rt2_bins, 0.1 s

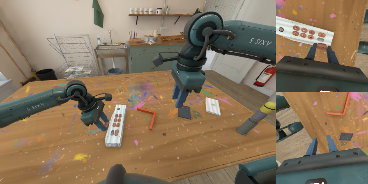R 343 -198 1043, 1 0 -100, 98 -20 1, 33. L 416 88 871, -7 -29 -95, -99 17 2, 34. Base. Camera 115 -16 1269, 79 -14 -60, -18 -98 0

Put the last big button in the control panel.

0 128 128 128 128 128 128 179 129 126 121 128 128 128 254 128 128 128
